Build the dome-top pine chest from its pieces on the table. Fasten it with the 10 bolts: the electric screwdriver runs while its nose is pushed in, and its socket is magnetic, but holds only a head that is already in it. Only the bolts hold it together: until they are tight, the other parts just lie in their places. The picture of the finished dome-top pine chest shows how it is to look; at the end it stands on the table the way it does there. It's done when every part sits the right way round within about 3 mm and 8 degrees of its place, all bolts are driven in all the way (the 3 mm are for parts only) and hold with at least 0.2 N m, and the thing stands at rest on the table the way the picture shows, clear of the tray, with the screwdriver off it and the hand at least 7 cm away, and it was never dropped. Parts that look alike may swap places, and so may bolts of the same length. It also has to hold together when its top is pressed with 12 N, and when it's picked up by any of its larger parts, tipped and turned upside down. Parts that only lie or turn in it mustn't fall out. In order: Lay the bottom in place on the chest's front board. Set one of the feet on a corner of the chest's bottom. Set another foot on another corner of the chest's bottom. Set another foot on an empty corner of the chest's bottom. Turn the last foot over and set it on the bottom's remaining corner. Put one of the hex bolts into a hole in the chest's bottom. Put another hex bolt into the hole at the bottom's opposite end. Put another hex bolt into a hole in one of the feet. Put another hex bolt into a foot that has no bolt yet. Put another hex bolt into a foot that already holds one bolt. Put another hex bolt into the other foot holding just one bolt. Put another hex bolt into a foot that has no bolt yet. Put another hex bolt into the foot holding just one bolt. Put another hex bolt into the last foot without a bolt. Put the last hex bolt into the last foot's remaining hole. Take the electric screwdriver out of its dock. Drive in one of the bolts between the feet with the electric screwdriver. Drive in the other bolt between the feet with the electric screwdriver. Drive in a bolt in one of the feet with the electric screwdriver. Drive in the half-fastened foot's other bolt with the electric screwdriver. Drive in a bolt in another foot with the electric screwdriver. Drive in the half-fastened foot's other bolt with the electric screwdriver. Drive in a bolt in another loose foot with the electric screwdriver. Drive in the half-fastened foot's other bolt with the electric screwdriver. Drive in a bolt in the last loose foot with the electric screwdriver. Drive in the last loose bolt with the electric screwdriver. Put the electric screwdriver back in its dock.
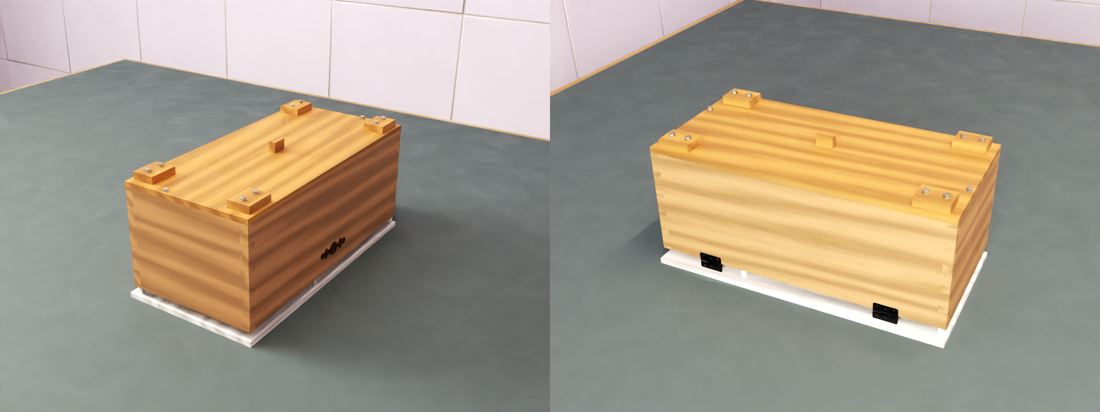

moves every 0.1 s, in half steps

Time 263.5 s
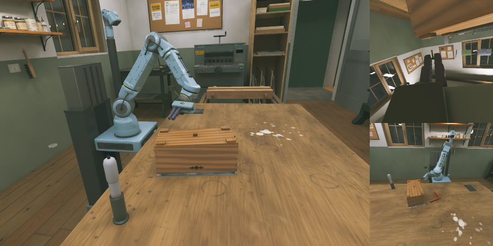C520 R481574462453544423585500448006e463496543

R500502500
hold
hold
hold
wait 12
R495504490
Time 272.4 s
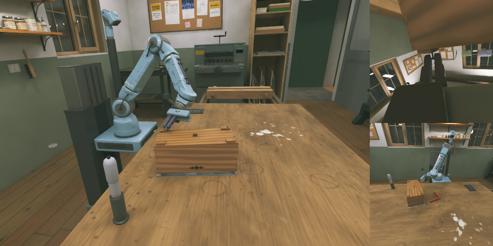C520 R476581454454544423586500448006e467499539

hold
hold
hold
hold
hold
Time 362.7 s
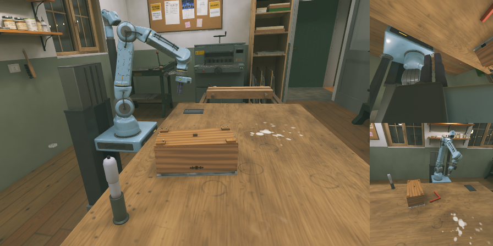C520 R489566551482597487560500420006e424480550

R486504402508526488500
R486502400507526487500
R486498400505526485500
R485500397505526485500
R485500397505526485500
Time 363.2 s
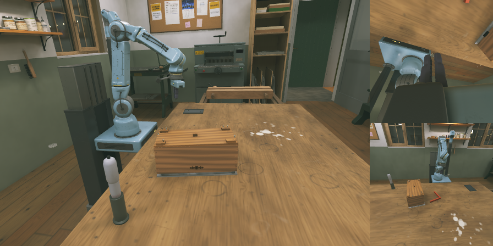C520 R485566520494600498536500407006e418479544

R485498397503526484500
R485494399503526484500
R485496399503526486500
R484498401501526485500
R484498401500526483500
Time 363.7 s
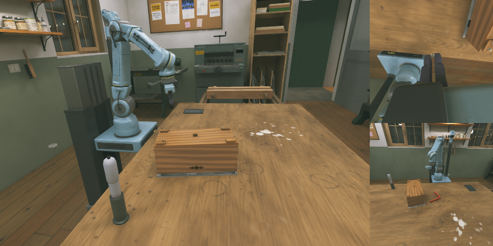C520 R481566492509600501511500401006e420480539

R483500399500526483500
R485502399499526485500e543508479
R488504401499526485500
R491504404497528484500
R490508397496530482500
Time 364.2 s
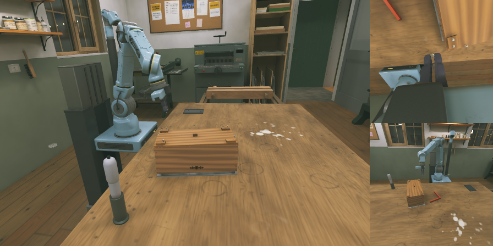C520 R477566465524597497485500401006e431482532

R488512396496528482500
R487516394495530483500
R487518394493530483500
R488520401493530483500
R488516409493528485500
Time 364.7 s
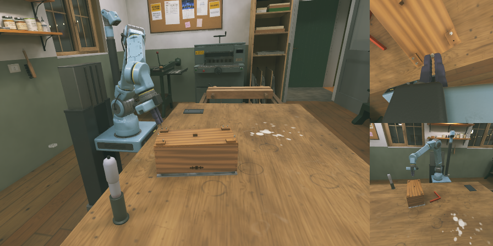C520 R474570438536592485461500408006e441489517

R492514425492522487500e521524459
R496520456494514492500
R500522481
R499512496
R500502500
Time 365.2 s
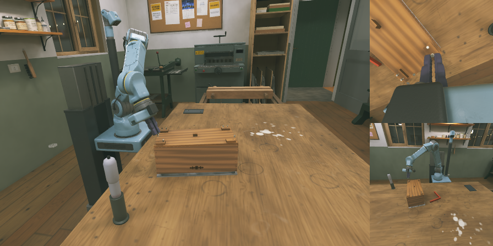C520 R472575424540589476449500414006e444493509

hold
R502500501
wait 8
R500504500
R497518503
R495530507
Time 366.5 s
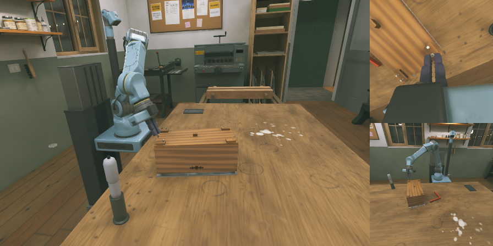C520 R472577425540588476449500414006e445494509

R496526505
R499516502
R500510500
R501508503
hold
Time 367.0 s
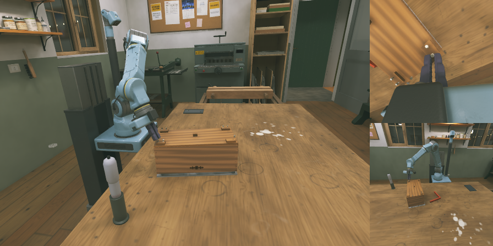C520 R472581426540588476449500414006e445494508

hold
R500500500
hold
hold
hold
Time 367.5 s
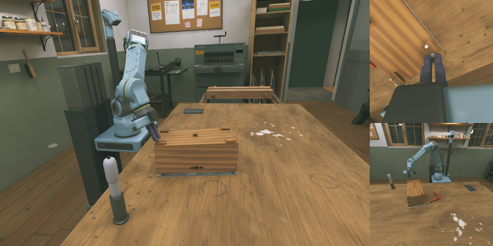C520 R472581426540588476449500414006e445494508

hold
hold
hold
hold
hold
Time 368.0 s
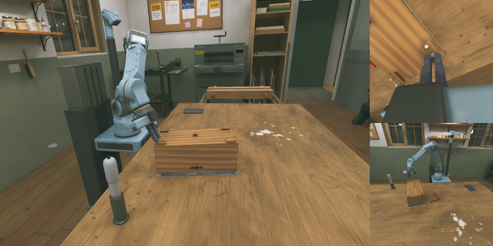C520 R472581426540588476449500414006e445494508

hold
hold
hold
hold
hold
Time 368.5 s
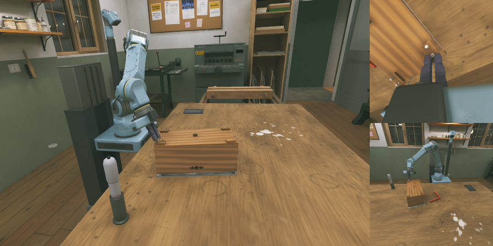C520 R472581426540588476449500414006e445494508

hold
hold
hold
hold
hold
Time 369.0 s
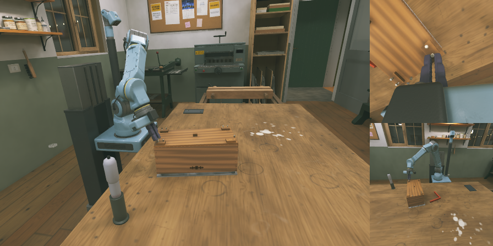C520 R472581426540588476449500414006e445494508

hold
hold
hold
hold
hold
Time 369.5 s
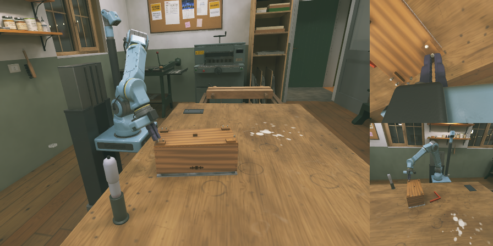C520 R472581426540588476449500414006e445494508

hold
R498502499
R498504499500500500505
hold
hold
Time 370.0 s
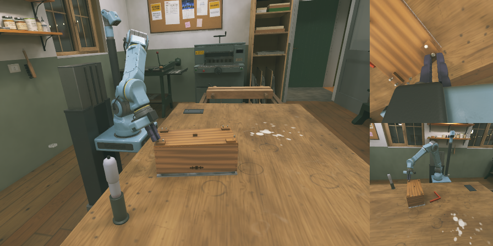C520 R471582426540588476449500414010e445495508

hold
hold
R503498503
R504490506
R503474510
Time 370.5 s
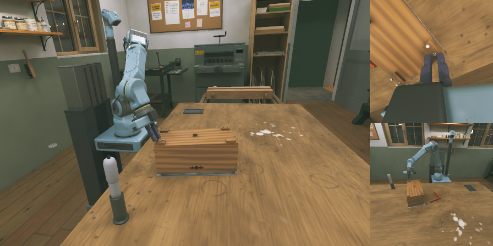C520 R472581426540588476449500414011e445494508

R505464523503502503500
R514468558507504511500
R521478590509506516500
R521482603511506517500
R519486604511506517500e492478578
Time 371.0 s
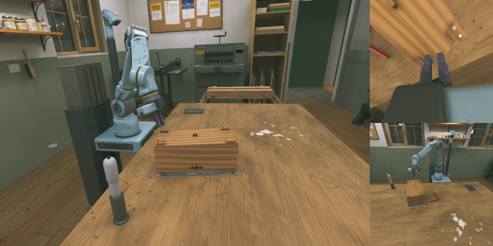C520 R475574441532592479446500416011e442488524

R519490608511504517500
R521492609513504517500
R519494604513506517500
R519496604511506517500
R518496606511504517500
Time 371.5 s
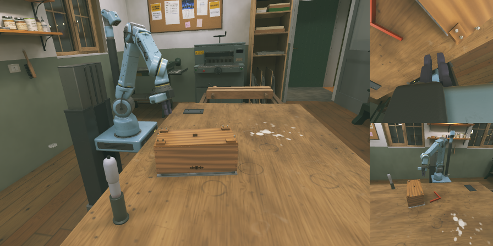C520 R481571472515598489441500419011e436483541

R516498605512504515500e476492538
R517500608512504515500
R519500608514504515500
R524500606514506515500
R527500605512506515500
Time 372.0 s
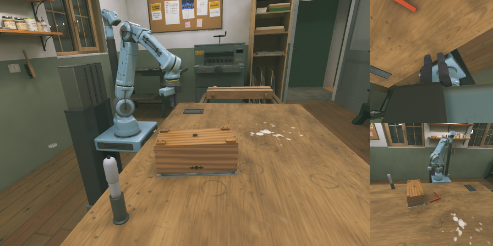C520 R485570498502600498438500422011e430481549

R524498606512504513500
R521498609512504513500
R518500606512504513500e510506531
R519502604514504514500
R522500605514504515500
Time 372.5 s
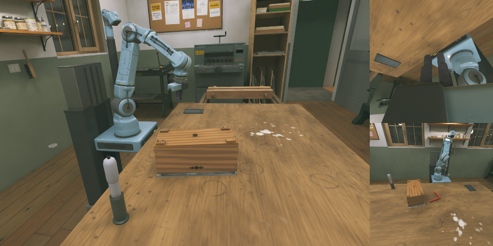C520 R491570530489599510434500425011e432482556

R522502605512504515500
R518506610514506514500
R514514611516506514500
R512528604516506514500
R514538600517506517500e545528552
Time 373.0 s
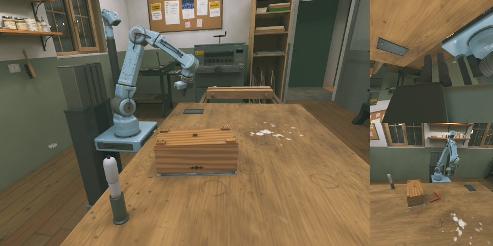C520 R496574559476594523430500428011e439486566

R513544596517506517500
R514550594518506515500
R514552592520508516500
R516554593519508517500
R519554591519506517500
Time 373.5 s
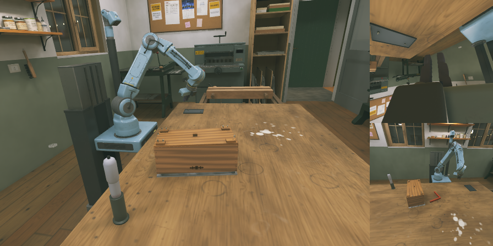C520 R499587585463584540426499433011e453496580

R519550590520506516500e551550543
R519548590521508514500
R518548589521508514500
R520548583520508516500
R521550584518508515500
